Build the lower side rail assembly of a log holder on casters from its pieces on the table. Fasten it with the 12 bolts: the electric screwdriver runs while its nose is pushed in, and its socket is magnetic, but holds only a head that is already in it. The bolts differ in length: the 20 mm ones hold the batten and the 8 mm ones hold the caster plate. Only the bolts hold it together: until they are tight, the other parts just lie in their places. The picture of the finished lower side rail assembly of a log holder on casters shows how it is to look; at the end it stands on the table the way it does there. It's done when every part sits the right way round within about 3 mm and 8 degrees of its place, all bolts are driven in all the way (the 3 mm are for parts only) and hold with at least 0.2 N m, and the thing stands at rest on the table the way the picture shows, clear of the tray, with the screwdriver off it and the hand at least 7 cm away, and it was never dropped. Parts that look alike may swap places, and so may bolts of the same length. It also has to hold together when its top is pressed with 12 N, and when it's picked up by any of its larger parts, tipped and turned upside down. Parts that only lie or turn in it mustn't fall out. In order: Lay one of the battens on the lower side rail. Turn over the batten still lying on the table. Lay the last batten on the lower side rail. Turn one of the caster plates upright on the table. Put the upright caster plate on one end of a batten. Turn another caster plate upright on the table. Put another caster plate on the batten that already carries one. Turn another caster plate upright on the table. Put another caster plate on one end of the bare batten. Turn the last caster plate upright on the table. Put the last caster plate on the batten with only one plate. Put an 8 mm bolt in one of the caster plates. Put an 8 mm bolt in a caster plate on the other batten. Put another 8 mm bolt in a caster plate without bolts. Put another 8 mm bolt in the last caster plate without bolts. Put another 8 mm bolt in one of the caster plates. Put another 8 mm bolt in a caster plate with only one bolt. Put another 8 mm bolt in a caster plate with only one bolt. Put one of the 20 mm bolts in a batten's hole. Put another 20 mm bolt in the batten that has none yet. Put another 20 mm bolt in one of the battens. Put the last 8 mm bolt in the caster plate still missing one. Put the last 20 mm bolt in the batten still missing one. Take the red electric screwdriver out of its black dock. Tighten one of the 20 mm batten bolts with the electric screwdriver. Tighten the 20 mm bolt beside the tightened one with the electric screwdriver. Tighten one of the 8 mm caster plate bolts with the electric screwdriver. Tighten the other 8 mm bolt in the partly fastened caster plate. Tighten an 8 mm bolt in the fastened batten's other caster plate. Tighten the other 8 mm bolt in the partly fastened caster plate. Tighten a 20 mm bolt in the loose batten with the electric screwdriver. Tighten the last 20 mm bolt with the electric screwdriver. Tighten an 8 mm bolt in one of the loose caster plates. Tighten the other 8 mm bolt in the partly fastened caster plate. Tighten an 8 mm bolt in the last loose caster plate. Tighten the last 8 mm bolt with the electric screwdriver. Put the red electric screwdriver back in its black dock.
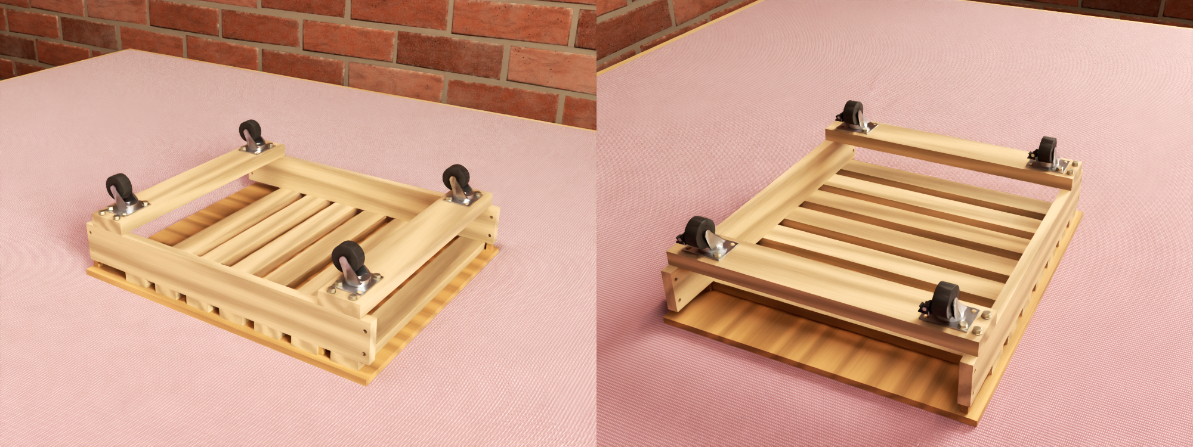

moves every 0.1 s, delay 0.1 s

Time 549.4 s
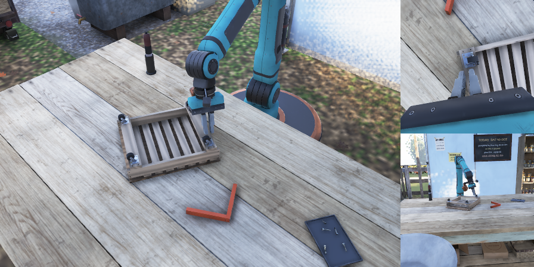C543 R507701468508596472405500470010

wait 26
R500497501
R500495501
R502491500500498501500
R504487497500494503500
R509481490500489507500
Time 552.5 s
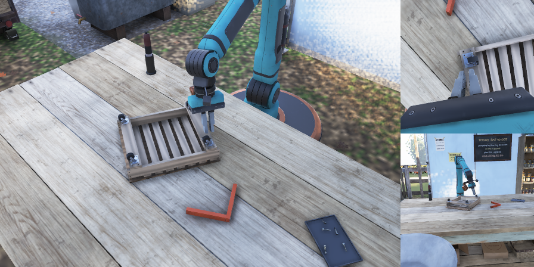C543 R508698468508596473406498467010

R515476482500483511500
R524474473500478515500
R531475465499475517500
R535479459499473519500
R537485456499472519500
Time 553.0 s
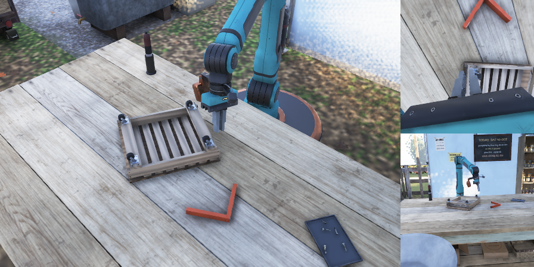C543 R518688454495596473425479438010

R538491455499471519500
R539495454499471518500
R539497454499472518500
R539497454499472519500
R539498454499472519500
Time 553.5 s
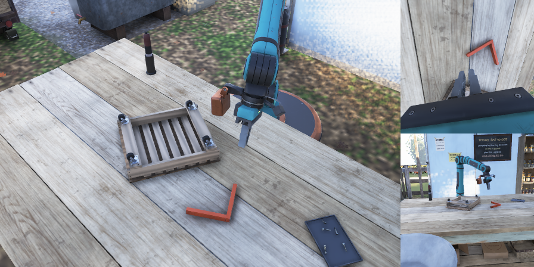C543 R536686433479592468469462413010

R539498453498472519500
R538499453498472518500
R538499454499471518500
R538499454499471518500
R538499454499472519500
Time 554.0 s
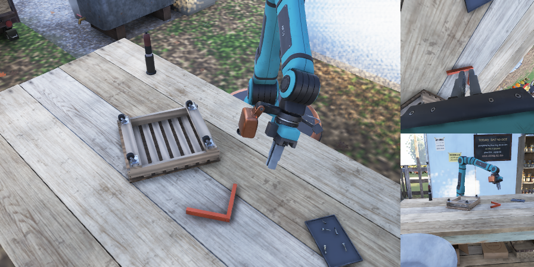C543 R553686411470585456522461411010

R538500454498472519500
R539502454498472518500
R538507454499471518500
R536513455499471518500
R533522458499471519500
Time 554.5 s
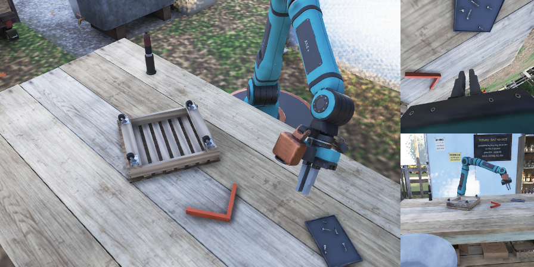C543 R571688389470575441569475432010

R530530463498472519500
R526538469498472519500
R522542475499472518500
R517538481499473517500
R512532486499475515500
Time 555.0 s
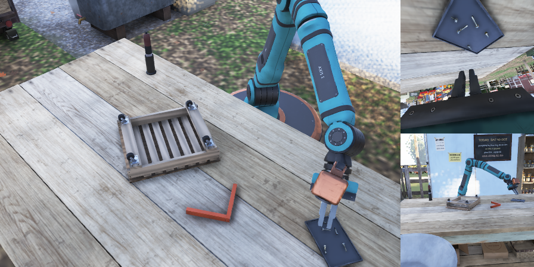C543 R583705374478567429595500470010

R507524491499480512500
R504519495500486509500
R502514498500492505500
R501509499
R500506500
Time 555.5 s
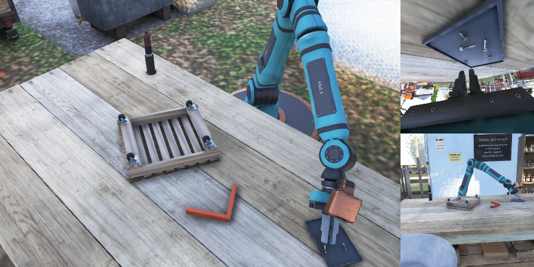C543 R585714371484564425599513490010

R500504500
R500502501
hold
R500499501
hold
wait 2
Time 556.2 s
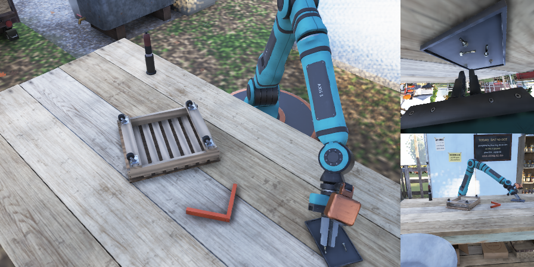C543 R585715370485564425599513490010

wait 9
R500499501
R500501501
R500503501499500501500
R499504502
R500504502
R500503502
R500502501
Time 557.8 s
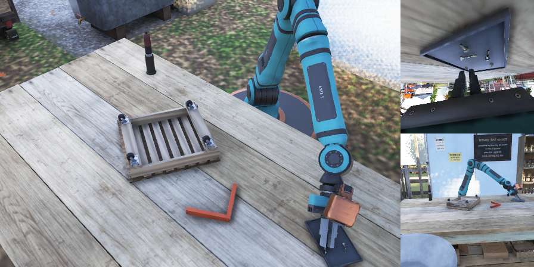C543 R585717370484563424599513490010

R500501501
hold
R500500502
hold
hold
